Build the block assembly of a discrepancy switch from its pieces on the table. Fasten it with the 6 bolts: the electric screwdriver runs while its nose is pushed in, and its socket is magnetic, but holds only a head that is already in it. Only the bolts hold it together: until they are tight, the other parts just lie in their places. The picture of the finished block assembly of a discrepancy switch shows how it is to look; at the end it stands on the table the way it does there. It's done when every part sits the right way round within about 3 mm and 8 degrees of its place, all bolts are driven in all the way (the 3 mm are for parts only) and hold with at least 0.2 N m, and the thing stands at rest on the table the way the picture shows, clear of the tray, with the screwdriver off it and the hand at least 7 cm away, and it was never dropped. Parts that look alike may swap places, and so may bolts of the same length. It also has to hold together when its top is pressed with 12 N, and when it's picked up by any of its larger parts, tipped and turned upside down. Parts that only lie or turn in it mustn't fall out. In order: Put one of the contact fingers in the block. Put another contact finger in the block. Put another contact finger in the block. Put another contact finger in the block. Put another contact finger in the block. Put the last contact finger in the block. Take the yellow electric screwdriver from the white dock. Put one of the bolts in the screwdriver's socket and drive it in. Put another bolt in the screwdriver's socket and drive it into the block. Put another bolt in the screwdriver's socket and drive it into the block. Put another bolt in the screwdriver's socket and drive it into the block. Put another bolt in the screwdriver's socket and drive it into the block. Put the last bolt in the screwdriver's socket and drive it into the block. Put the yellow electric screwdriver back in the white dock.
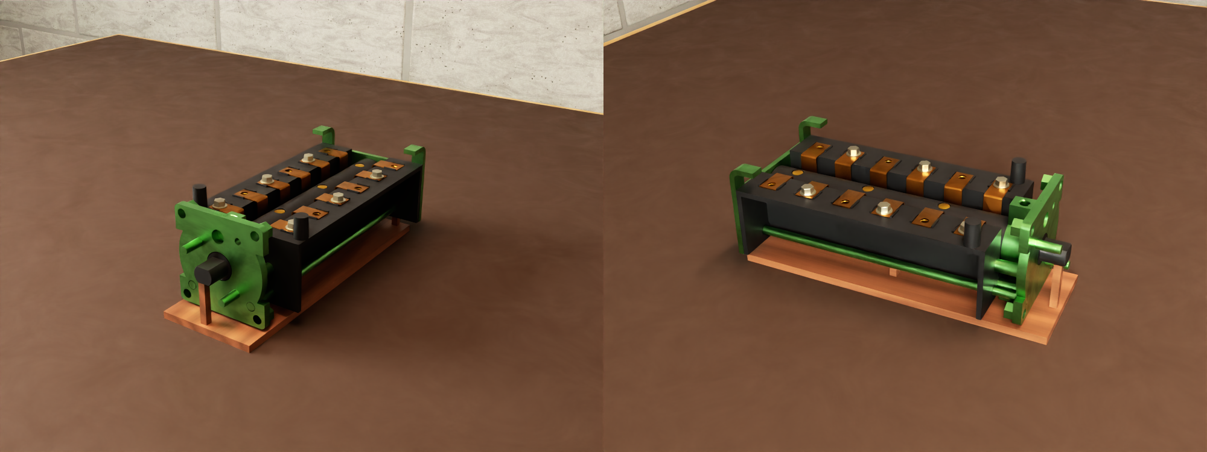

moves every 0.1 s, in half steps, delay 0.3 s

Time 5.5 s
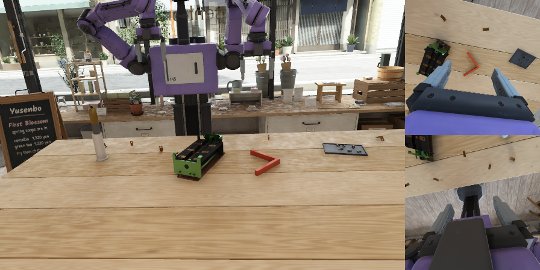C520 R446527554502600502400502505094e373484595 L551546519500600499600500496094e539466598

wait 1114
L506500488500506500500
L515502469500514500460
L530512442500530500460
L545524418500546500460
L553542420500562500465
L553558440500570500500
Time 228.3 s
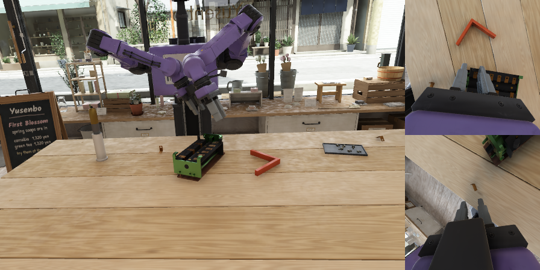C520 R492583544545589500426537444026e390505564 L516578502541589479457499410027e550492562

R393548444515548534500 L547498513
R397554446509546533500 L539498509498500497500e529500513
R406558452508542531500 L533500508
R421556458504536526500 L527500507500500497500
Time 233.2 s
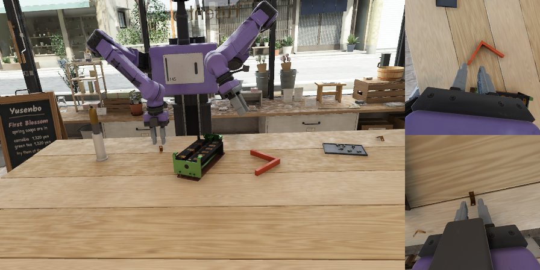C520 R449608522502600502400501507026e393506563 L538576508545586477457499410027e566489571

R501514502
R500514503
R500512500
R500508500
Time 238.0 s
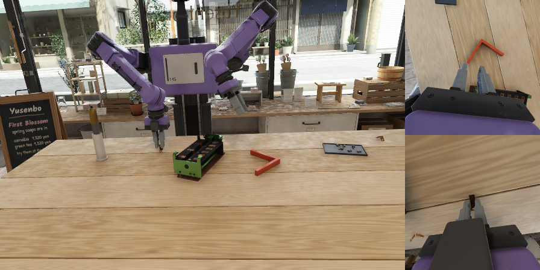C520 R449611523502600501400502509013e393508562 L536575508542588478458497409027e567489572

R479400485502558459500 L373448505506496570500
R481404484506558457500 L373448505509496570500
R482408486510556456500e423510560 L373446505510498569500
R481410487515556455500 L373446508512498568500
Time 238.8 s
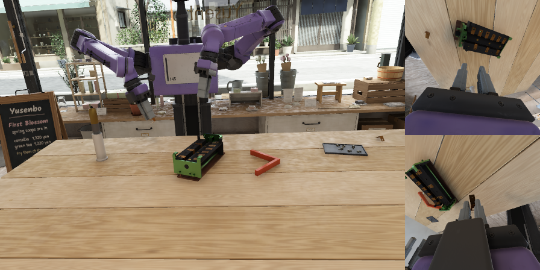C520 R443578519541591492431537563013e365504582 L495558510472595484472476407027e574494572

R478420484529546452500 L377448504519500565500
R478422484531542451500 L379452506517500562500
R481432487530536456500 L389460506517502554500
R483442490526530461500 L407470505514502544500
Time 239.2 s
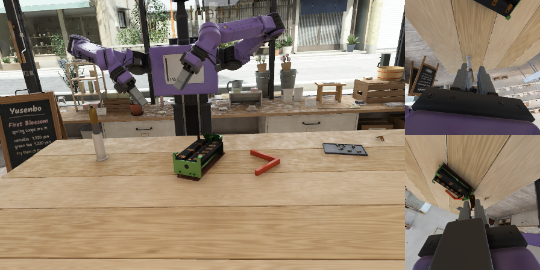C520 R439563517562577487467541585013e356510590 L473549511437577492483477404027e574501567

R487456492522522472500 L427482505511502532500
R490464493516516478500 L445490502506500523500e480536475
R494474495513510483500 L461498504503500515500
R495482496508508487500 L471502501
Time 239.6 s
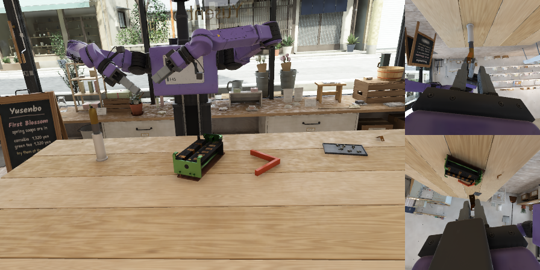C520 R435551515578561482499529596013e351514596 L453541512415553500489482402027e569509559

R497490500506504491500
L491502501501500502500
R500498500
hold
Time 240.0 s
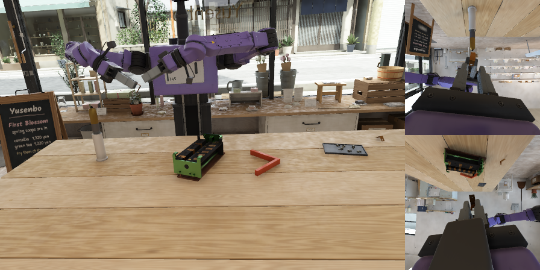C520 R434546514583553481509520597013e350516597 L445540512410544502490484402027e566514556

hold
hold
hold
hold
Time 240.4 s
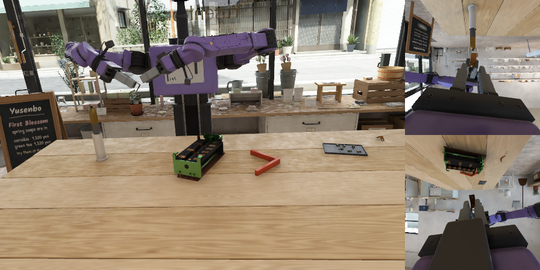C520 R433545514584551481511519598013e350516597 L444540512410543502490484402027e565515555

B500500502
R506500498 L506500498 B500500508
R516500496500496500500 L516500496500496500500 B500500519
R535500490500492500500 L534500493500492500500 B500500531
R549500487501490502500 L549498489500490500500 B500500542
R558498488500488503500 L557498491500490500500 B500500551
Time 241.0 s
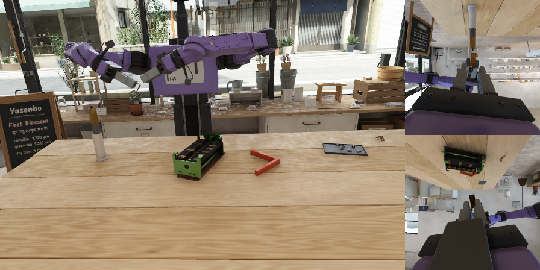C520 R434545513584551481510519598013e350516596 L444541512410543501491484402027e566515556

R556498492500490500500 L554500493500490500500 B500500560
R549498497499490498500 L548500498500490500500 B500500567
R543500498499492498500 L543500501500490500500 B500500574
R540500501500492500500 L540500504500490500500 B500500580
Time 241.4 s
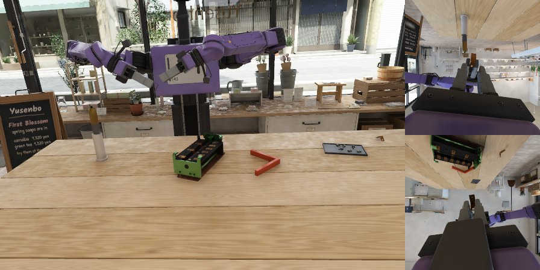C520 R455546508585552495494518598013e360514578 L465540509411543487507484401027e579514569

R536500502500492500500 L536500506500492500500 B500500584
R531500505500494500500 L529498506500494500500 B500500586
R521498505 L520500508500496500500 B500500587
R512498506500498500500 L511500505 B500500587
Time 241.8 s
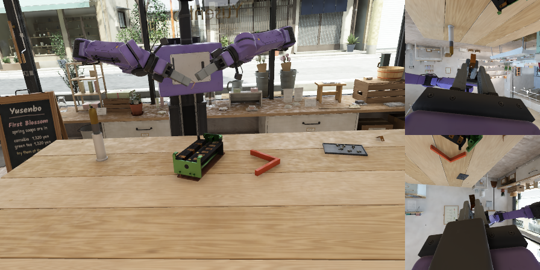C520 R490545507584552517469519593013e381513551 L500541510417543464532484407027e596514597

B500500586
R498500501 L499498498 B500500582
R492500496499502498500 L492498496500502500500 B500500577
R484500492499504498500 L484498492500504500500 B500500571
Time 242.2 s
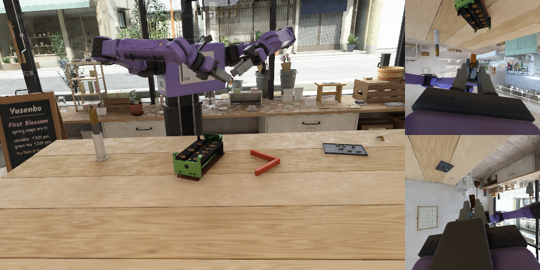C520 R525545516576552539445519582013e409512530 L534541521430543443556484419027e604514631

R477498485500506500500e477496506 L478500486500506500500 B500500564
R472500481500506500500 L473500483500506500500 B500500556
R469500478500508500500 L469500478500508500500 B500500546
R464500474500510500500 L467500472500508500500 B500500536
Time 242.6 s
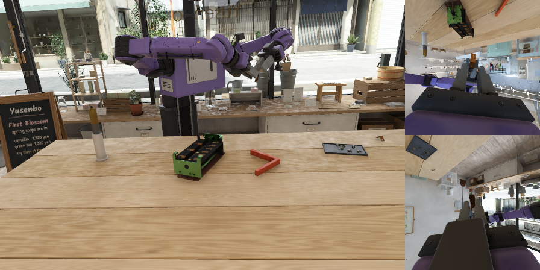C520 R551545529566552554429519568013e434513518 L558540536443543430572484432027e603514657

R459498470500510500500 L461500466500510500500 B500500525
R455498465500510500500 L459500463500510500500 B500500513
R453500465500512500500 L456500463500512500500 B501500501
R452500463500512500500 L455500461500512500500 B504500489
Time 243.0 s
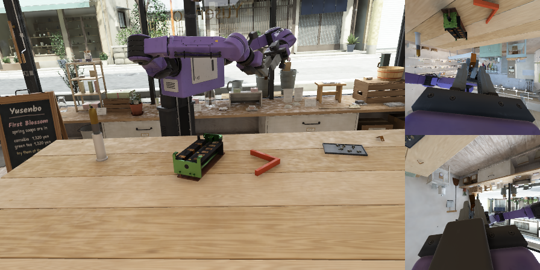C520 R560545536561552560424519562013e445513513 L567540544450543425578484439027e599514669

R449502463500514500500 L452500461499514498500 B509500476
R446500462500514500500 L449500460500514500500 B514500462
R443502462501514502500 L446502460500514500500 B519499450
R443502465501514502500 L446500462500514500500 B523499439
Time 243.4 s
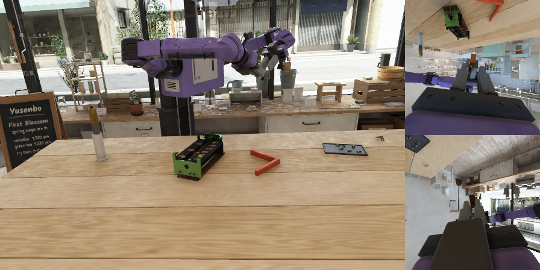C520 R556545532564552557426519565013e437515513 L563540540447543427575485436027e598514662

R446500472500512500500 L447500471500514500500 B526498431
R452500481500510500500 L455500478500512500500 B529498424
R459498488500508500500 L461500486500508500500 B531498419
R468500493500506500500 L469500491500506500500 B532498417
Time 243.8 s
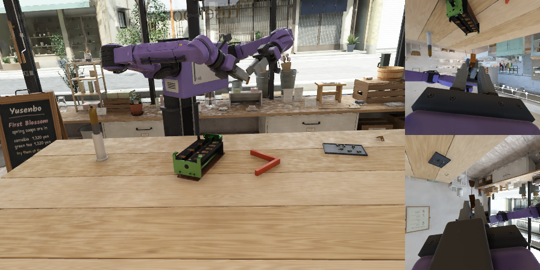C520 R534545512575552541443519580013e416520517 L543541518431543442558484420027e601515632

R478500496501506502500 L478500494500504500500 B532498416
R486500501 L484500499 B532498417
R496500501 L494498499 B530498420
R506500501498498501500 L506498501 B528498426
